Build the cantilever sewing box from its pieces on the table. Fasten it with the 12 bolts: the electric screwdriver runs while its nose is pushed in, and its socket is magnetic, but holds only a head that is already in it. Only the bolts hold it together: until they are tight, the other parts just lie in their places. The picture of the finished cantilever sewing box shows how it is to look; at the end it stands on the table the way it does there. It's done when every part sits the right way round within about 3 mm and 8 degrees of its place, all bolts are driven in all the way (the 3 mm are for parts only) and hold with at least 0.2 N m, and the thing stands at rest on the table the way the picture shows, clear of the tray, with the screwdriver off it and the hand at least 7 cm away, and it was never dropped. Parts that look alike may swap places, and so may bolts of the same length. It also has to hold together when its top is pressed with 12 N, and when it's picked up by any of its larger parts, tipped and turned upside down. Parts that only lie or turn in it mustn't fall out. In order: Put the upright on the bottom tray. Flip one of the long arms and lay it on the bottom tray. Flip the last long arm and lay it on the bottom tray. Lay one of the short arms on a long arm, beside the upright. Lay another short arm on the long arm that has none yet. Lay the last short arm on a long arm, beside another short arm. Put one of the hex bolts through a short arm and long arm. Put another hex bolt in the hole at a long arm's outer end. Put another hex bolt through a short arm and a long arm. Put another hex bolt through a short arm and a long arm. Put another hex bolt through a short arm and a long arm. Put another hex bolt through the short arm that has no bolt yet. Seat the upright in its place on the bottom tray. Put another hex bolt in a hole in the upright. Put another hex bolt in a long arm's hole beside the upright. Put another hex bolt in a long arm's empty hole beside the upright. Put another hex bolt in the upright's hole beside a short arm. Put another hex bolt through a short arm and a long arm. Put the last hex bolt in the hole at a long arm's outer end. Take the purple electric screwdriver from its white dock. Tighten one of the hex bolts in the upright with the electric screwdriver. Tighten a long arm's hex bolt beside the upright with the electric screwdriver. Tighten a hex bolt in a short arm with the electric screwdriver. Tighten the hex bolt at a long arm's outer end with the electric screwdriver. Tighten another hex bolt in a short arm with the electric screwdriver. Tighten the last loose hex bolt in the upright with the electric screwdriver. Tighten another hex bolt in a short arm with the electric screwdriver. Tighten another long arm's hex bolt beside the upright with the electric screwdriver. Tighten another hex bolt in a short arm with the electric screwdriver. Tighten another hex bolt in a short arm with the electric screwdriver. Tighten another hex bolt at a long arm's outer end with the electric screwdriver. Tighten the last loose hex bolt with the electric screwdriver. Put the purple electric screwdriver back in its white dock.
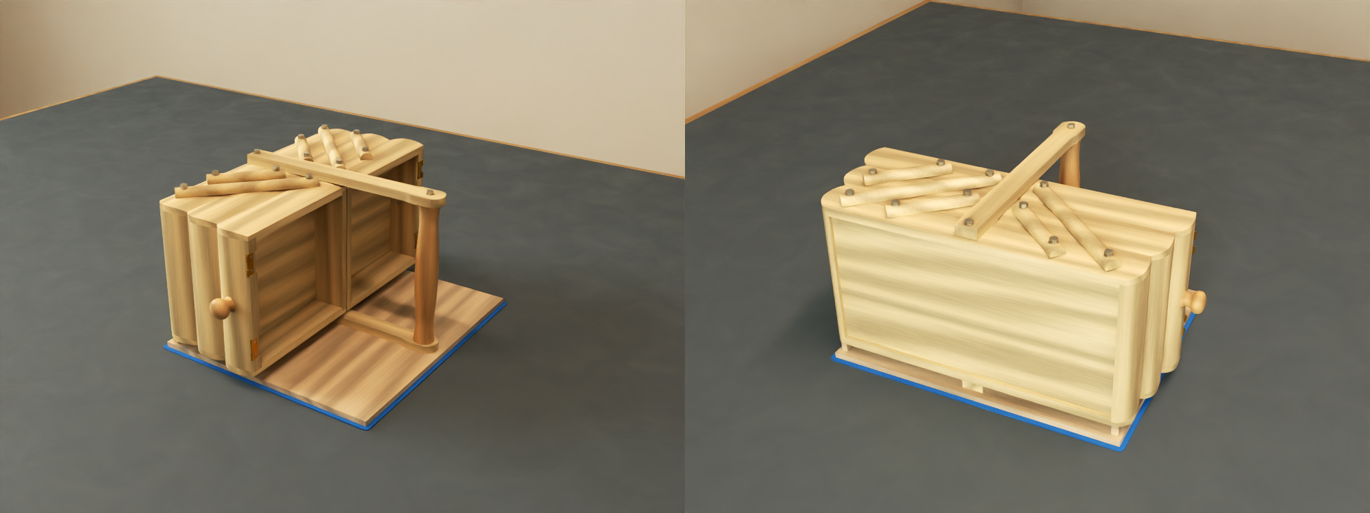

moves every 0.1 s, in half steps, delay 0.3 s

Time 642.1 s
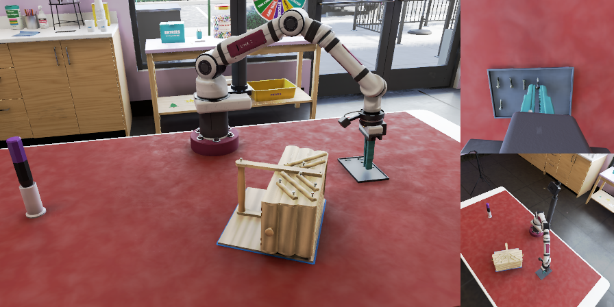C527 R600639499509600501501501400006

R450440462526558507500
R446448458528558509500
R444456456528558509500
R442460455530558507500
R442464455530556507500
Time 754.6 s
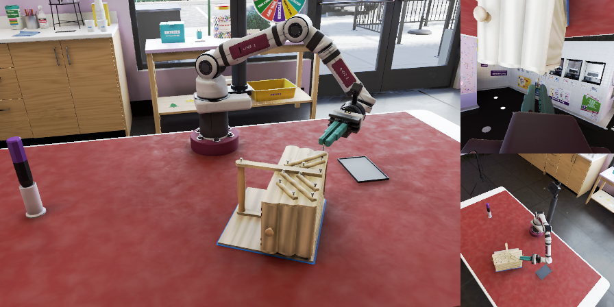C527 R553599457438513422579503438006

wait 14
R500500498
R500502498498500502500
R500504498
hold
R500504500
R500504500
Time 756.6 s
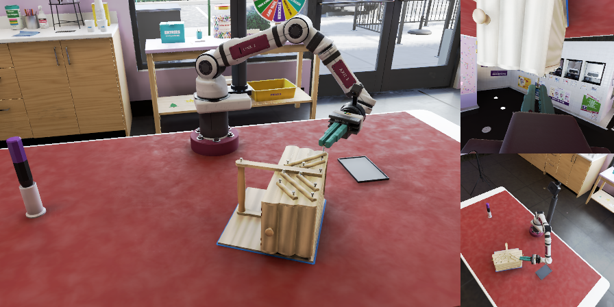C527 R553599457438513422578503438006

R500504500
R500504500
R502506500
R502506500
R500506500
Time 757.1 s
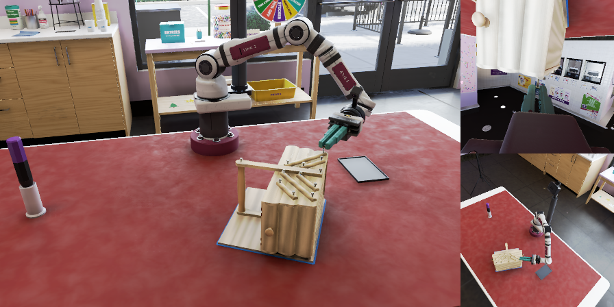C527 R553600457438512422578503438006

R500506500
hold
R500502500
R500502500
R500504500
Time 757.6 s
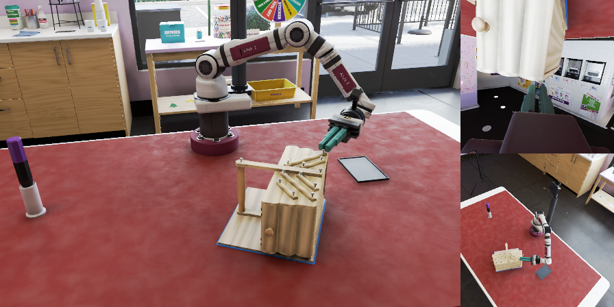C527 R554602457438512422578503438006

hold
hold
hold
hold
hold
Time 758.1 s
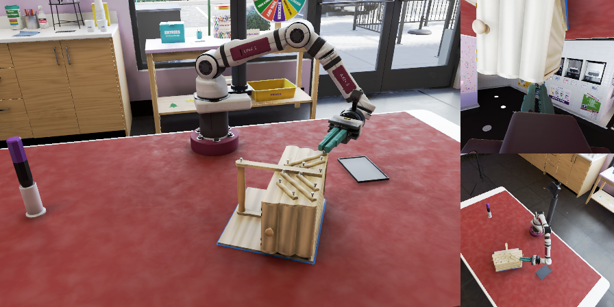C527 R553602457438512422578503438006

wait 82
R500500500500500500514
R500500500500500500507
hold
hold
hold
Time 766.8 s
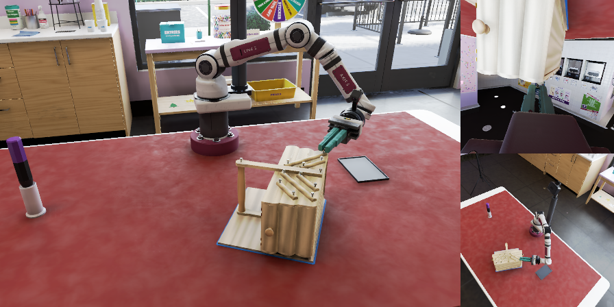C527 R553602457438512422578503438006

hold
R502498500
R502482502502502496500
R500464504504504492500
R484444503507510484500
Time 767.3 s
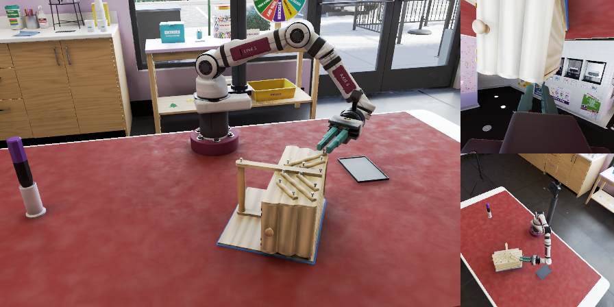C527 R553602457438512422578503438013

R460436502511516479500
R430444503517522477500
R406460504521528479539
R394476505523534479500
R390488507523536479500
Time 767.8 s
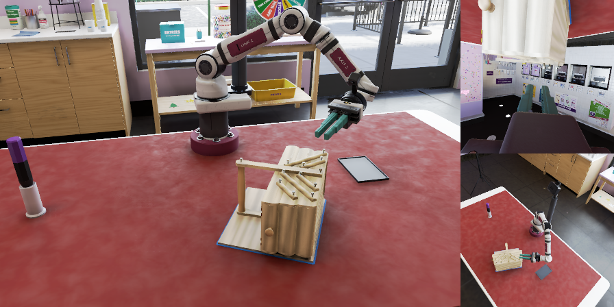C527 R550592457435522427575499433013

R388494509521538477500
R386496511517542473500
R388498509515546469500
R390498509511546468500
R388500507507548468500
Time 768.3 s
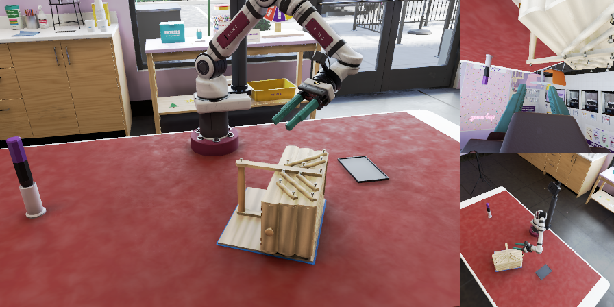C527 R524586458426548453554501416045

R388500507505550466500
R390498509501550466500
R394498511497550468500
R398498506493550470500
R398498502489550470500
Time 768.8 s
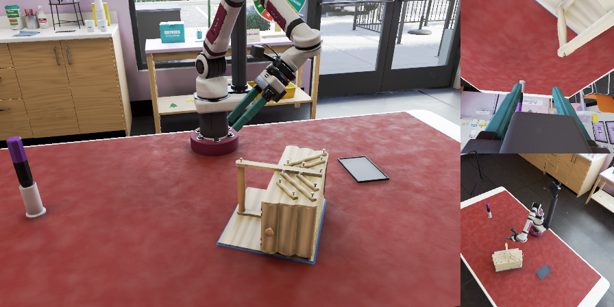C527 R495585459433573489515499401052

R398498504487550473500
R400498506485550475500
R402496504483550475500
R400496502481550477500
R398496504477550479500
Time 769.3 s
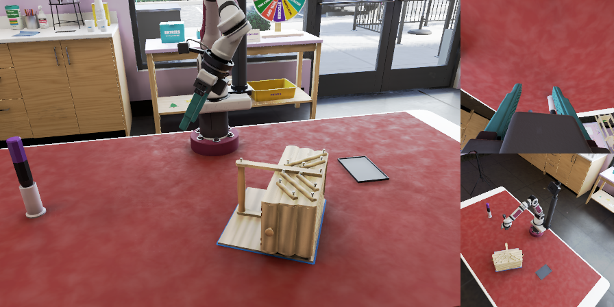C527 R468585460457590508470494405052

R396496507475548481500
R394496507475548483500
R392500505473548483500
R390500505471546485500
R386500507472544489500
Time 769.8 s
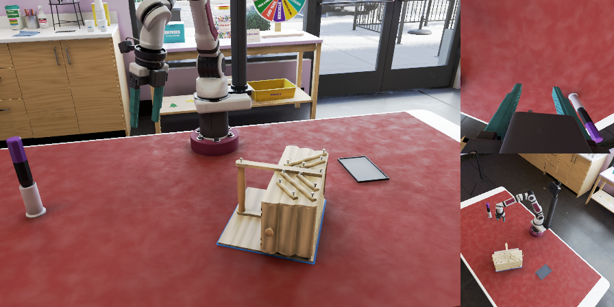C527 R443584461481598504431490429052

R386498509472544491500
R386496509470542491500
R386496507468540493500
R386498505470540497500
R386502505470538497500
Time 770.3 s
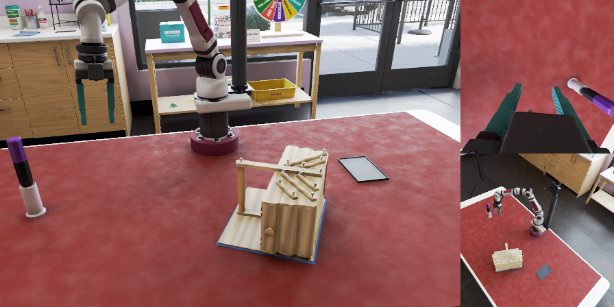C527 R415583463494599485407489465052

R386508507470536497500
R390526507472534497500
R402548506476532495500
R430576499482528491500
R458594490488520491500
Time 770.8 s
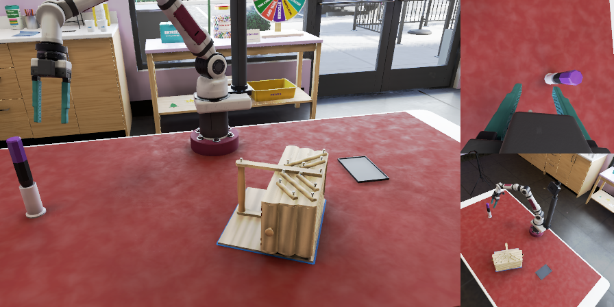C527 R386583464491592461400490501052

R475590477492512494500
R485574469
R491554470500502500500
R493538478
R495528486
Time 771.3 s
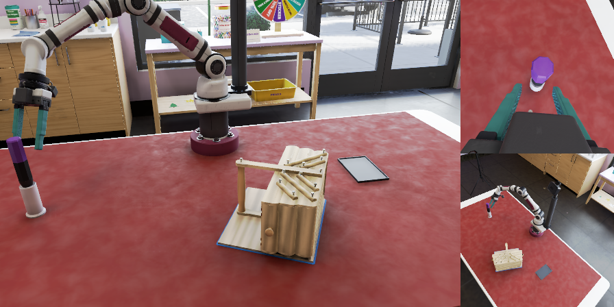C527 R370602462489586451402500521052

R500522490
R500512494
hold
hold
hold
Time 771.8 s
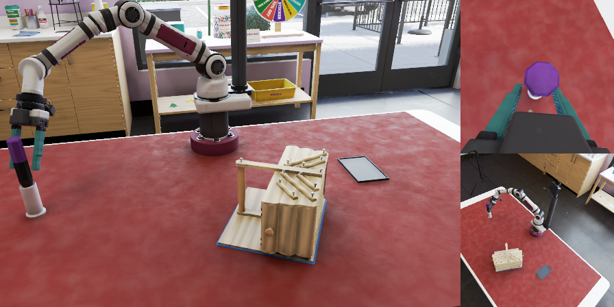C527 R369611457489586451402500522052

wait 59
R500502498
R500508496
R500512494
R498512494
R498510494
R498508494
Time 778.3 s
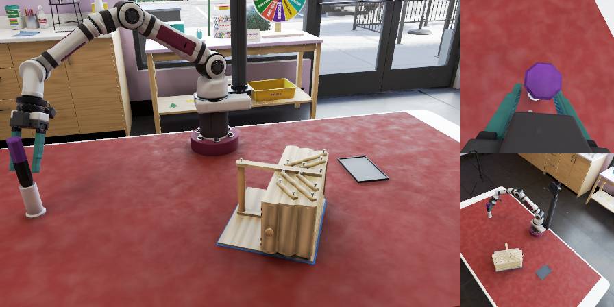C527 R369613456488586451403500522052

R498506494500500500460
R498502496500500500460
R498500498500500502460
R500500500500500502461
hold
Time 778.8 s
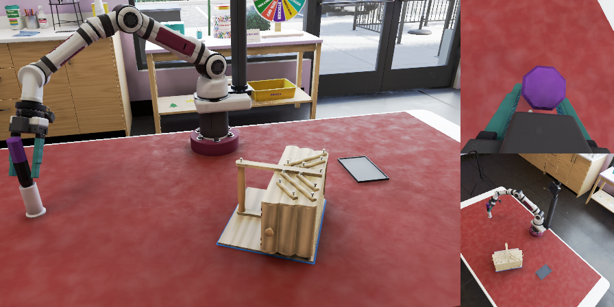C527 R368615454489586451402500522052

R500500500
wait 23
R500494500
R500476500
R500450500
R500424500
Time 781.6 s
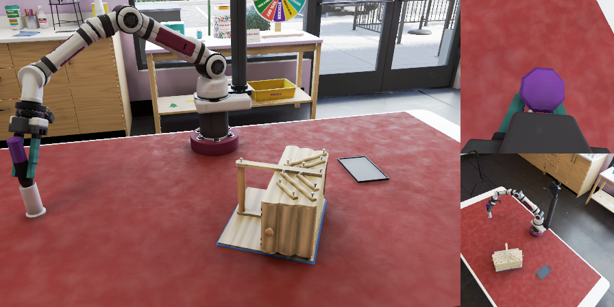C527 R368615454488586451402499522031

R500408500
R500396500498500502500
R510390500496500504500
R534398501496500504500
R562414499498498504500
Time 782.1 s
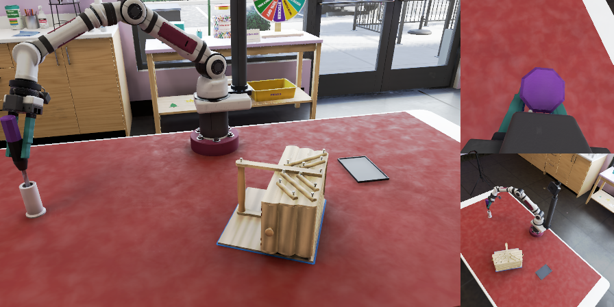C527 R368599454488586451403499522031

R586436494500496500500
R600456490502492496500
R606472487502490494500
R608478487502488496500
R612482489502488496500
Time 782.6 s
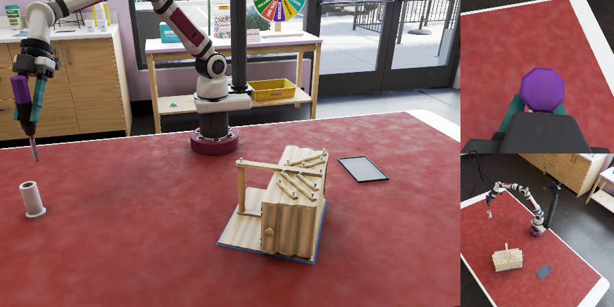C527 R382577454485585449402496521031

R614482491504488496500
R616480493502486496500
R614480495500484498500
R614480495500482498500
R614480493500482498500
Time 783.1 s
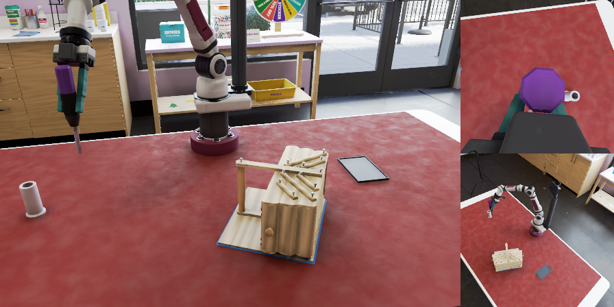C527 R410572452492586450401498512031

R616480491498480498500
R616480491498478500500
R616482491498478500500
R618482491496478500500
R616482493494476498500
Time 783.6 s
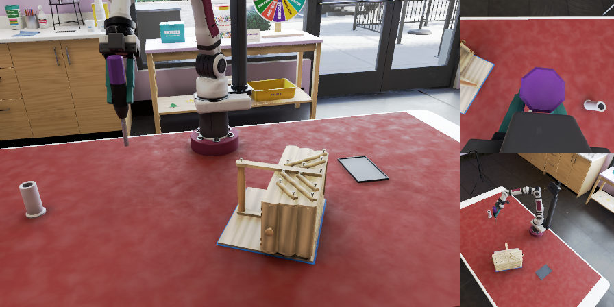C527 R439567450500586448400497496031

R614480495494474498500
R612482495494474498500
R612484493494474498500
R612484491494474498500
R610488489496474498500
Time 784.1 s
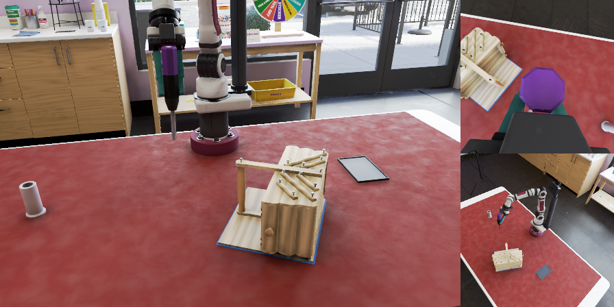C527 R469563449509584446403495477031

R608504489500474496500
R600524494506476496500
R572542497510484498500
R542552500512492497500
R518546499510496498500
